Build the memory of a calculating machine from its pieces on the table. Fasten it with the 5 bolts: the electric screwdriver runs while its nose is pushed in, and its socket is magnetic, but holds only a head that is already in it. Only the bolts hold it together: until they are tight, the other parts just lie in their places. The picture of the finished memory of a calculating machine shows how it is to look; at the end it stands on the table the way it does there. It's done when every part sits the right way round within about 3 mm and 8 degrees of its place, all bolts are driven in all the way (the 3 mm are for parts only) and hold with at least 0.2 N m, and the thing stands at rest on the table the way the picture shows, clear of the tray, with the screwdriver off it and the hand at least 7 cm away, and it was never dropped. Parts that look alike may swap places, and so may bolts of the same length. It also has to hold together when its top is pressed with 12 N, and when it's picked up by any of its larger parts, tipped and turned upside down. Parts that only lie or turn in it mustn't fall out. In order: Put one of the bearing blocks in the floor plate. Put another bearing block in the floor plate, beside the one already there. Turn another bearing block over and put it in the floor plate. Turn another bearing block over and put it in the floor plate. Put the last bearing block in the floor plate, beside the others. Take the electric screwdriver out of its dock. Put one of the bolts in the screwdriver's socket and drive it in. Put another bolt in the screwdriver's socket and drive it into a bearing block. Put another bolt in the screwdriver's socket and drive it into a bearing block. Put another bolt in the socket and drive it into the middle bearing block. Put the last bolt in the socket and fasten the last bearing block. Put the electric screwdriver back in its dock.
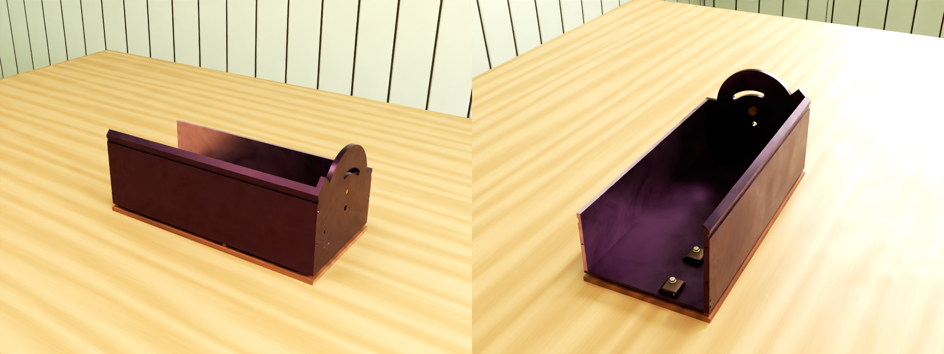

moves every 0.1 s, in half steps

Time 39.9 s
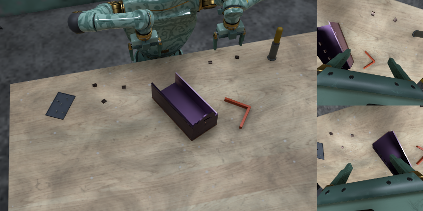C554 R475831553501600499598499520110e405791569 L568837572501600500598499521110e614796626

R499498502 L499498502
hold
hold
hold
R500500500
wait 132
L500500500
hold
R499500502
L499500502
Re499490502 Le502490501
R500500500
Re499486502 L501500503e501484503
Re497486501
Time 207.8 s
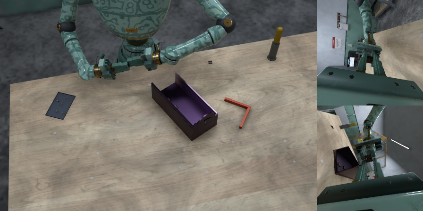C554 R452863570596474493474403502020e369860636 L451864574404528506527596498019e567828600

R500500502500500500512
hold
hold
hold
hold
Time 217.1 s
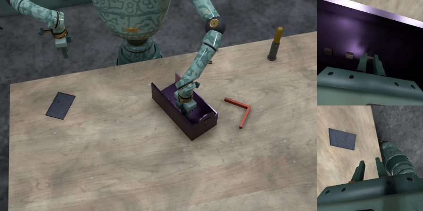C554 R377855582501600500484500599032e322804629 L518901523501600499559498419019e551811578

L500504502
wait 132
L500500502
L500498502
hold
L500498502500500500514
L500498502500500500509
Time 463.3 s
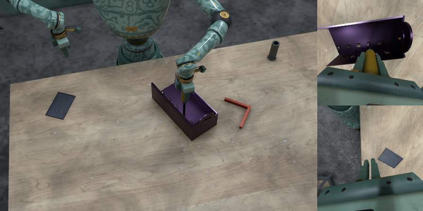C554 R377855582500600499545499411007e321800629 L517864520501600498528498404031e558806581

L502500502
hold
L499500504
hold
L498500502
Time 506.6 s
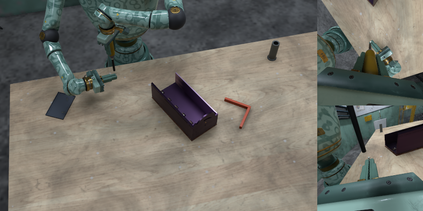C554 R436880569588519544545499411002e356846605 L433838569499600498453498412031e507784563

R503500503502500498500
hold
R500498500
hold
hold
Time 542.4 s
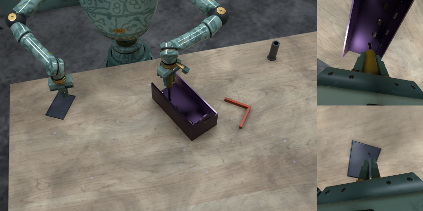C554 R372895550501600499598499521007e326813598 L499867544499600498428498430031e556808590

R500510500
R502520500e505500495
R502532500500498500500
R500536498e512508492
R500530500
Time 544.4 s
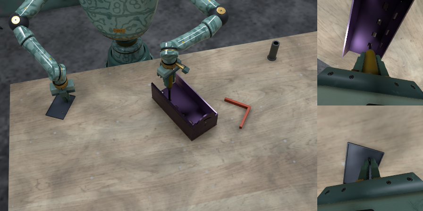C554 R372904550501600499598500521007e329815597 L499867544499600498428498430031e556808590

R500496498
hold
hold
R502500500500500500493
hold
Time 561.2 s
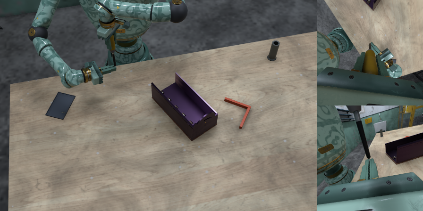C554 R436865569588518543544499410001e345837600 L435828569500600499453499412031e508775564

hold
L503500503
L503500503498500500500
L501500504
L499500504
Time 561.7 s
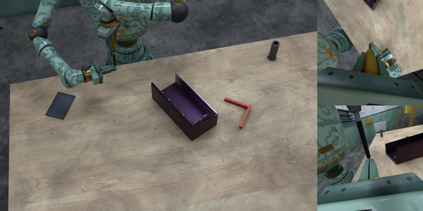C554 R437865569588517544544499410001e345837600 L436828569499600498453498412031e509775564

L497500503
hold
L498500500
L498500500500498500500
L500500500500486500500
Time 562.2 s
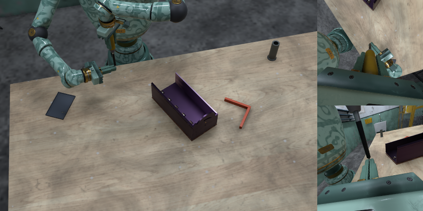C554 R436865569588517544544499410001e345837600 L435828569500600498453499412031e508775564

L502500500500474502500
L504500501500470502500
L502498502500470500500
L500498502500470500500
L500498502500470500500
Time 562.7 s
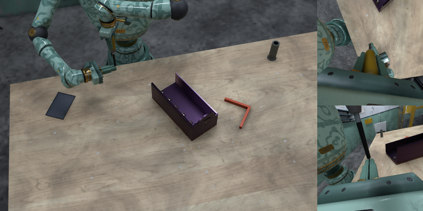C554 R436865569588517544544499410002e345837600 L436828569500600498478498403031e509772565

L500498502500468500500
L500498502500468500500
L500498502500470500500
L500498502500470500500
L500498502500470500500
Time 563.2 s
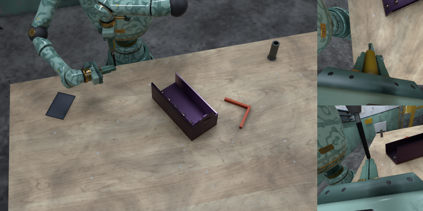C554 R436865569588517544544499410001e345837600 L436828569500600499506499400031e508768565

L500498502500470500500
L500498502500470500500
L500498502500470500500
L500498502500470500500
L500498502500468500500
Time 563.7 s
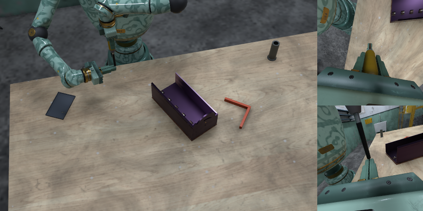C554 R436865569588517544544499410001e345837600 L436828569501600499534498406031e508764566

L500498502500468500500
L500496502500470500500e500494502
L502496502500470502500
L502496500500470502500
L502496500500470500500
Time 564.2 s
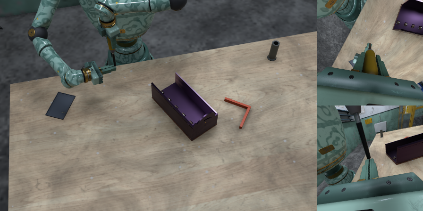C554 R436865569588517544544499410002e344837600 L436828569501600499557499418031e508761567

L500498502500472500500
L500500502500484500500
hold
L500500502500500500500
L500500502
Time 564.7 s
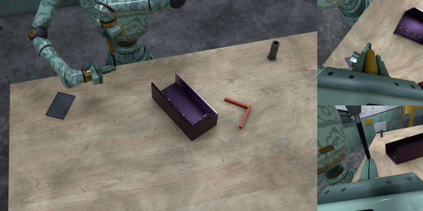C554 R436865569588517544544499410001e344837600 L436828569501600499569499428031e507759568

hold
hold
hold
hold
hold
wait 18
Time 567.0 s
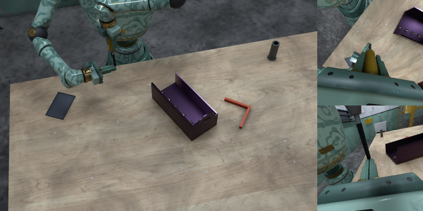C554 R436865569588517544544499410001e344837600 L436828569501600499569499428031e507759568

hold
R500500502500500500514
R500500502500500500508
hold
hold
R495498497 L502490500
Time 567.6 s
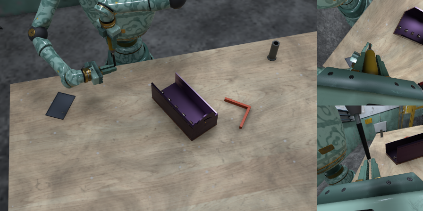C554 R436865569588517544544499410008e344837600 L436828569501600499569499428031e507760568

R481500492502500502500 L502476502
R469502485507502508500 L504462501
R457506480516506518500 L512452494
R454510477526508528500 L528460486
R460514479534512538500 L553482475
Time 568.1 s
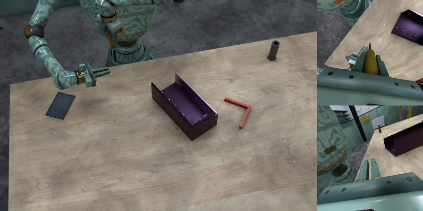C554 R428866565587523543540515410008e341833599 L439820567501600499569499428031e511755570

R468516478541516546500 L573506465
R469516481544520551500 L586518456
R467516480544522551500 L593522451
R467514480542526548500 L595524450
R466514480541530548500 L597524450
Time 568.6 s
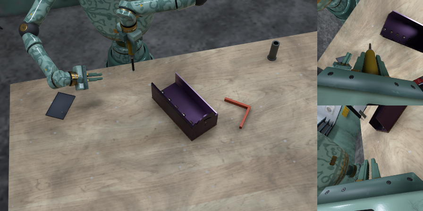C554 R419871559581544540507561421008e337826596 L462824555501600499569499427031e532762573

R466516480541532548500 L598526448
R466514480539534548500 L598526448
R464512478537536547500 L597526450
R464512480535538547500 L595526450
R466514480535542547500 L593530451
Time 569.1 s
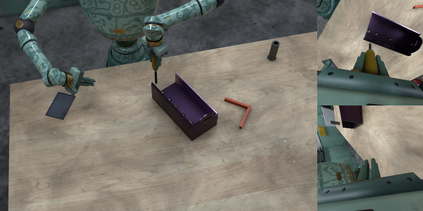C554 R409875553569563535455576452008e334819594 L488832542501600499569499428031e549772581

R466512480533544544500 L588540454
R464512480529546543500 L578552462
R463512482527548543500 L561566473
R463512482526550541500 L543576483
R464512480524552540500 L523578491
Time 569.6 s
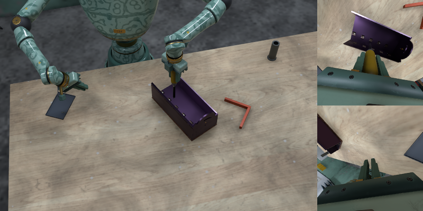C554 R400879548555579527418557501008e332814592 L506848532501600499569499428031e556782585

R464512480522554540500 L509570496
R464512480520556537500 L500554498
R464514480518558537500 L496530499
R464512480515558536500 L496512501
R464510480513560536500
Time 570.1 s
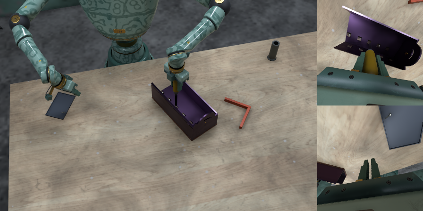C554 R390882542539590520416526548008e332810591 L508860532501600499569498428031e555789585

R464510480509562533500
R466510480507562532500
R464510480506562530500
R462512479502564529500
R462512479500564529500
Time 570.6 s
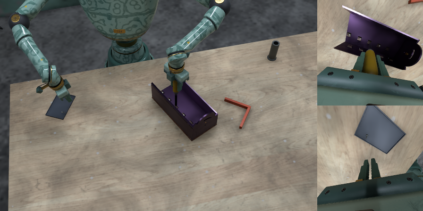C554 R379886536518598509458500591008e333809590 L508860532501600499569498428031e555789585

R464510480496562526500
R467514480495558523500
R473528484494548519500
R482536490495534511500
R490536498497516505500
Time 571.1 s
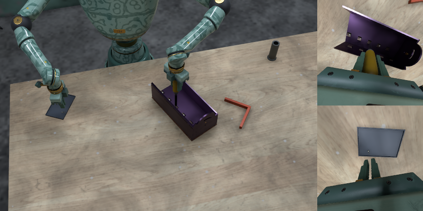C554 R372892532502600501504499600008e335811589 L508860532501600499569498428031e555789585

R495528503
hold
hold
R500498500500500500500
hold
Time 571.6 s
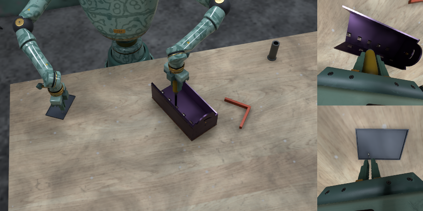C554 R371896532501600500506500600008e336813589 L508860532501600499569498428031e555789585

hold
hold
hold
hold
hold
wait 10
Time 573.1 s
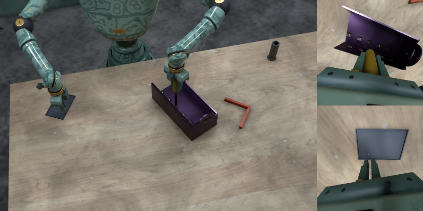C554 R371895532501600500506500600008e336813589 L508860532501600499569498428031e555789585

hold
hold
hold
hold
hold
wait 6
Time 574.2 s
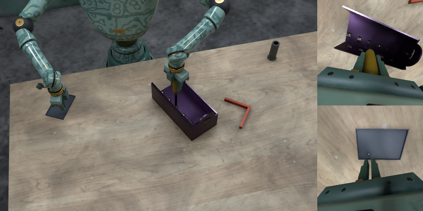C554 R371895532501600500506500600008e336813589 L508860532501600499569498428031e555789585

hold
hold
hold
hold
hold
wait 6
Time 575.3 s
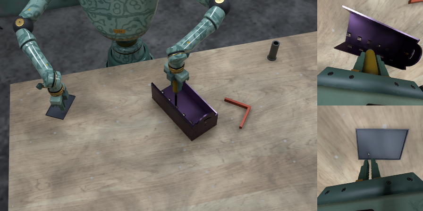C554 R371895532501600500506500600008e336813589 L508860532501600499569498428031e555789585

hold
hold
hold
hold
hold
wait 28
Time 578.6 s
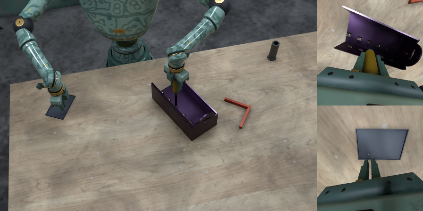C554 R371895532501600500506500600008e336813589 L508860532501600499569498428031e555789585

hold
hold
hold
hold
hold
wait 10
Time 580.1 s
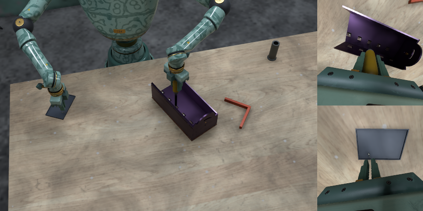C554 R371895532501600500506500600008e336813589 L508860532501600499569498428031e555789585

hold
hold
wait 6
L502500502
L503502503
L503504503
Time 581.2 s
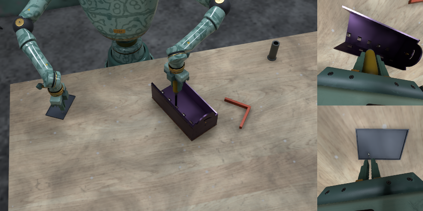C554 R371895532501600500506500600008e336813589 L508861532501600499569498428031e555789585

L503504503
L502504502
hold
L500500502
L500500502
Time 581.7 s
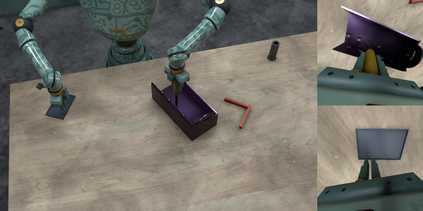C554 R371895532501600500506500600008e336813589 L508862532501600499569498428031e555790585

hold
L498498502
hold
L500498500
hold
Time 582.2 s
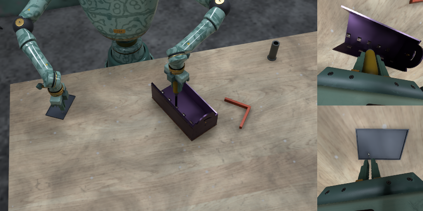C554 R371895532501600500506500600008e336813589 L508862532501600499569498428031e555790585

L502498500
L502498502
L501500504
L499500504
L498500502
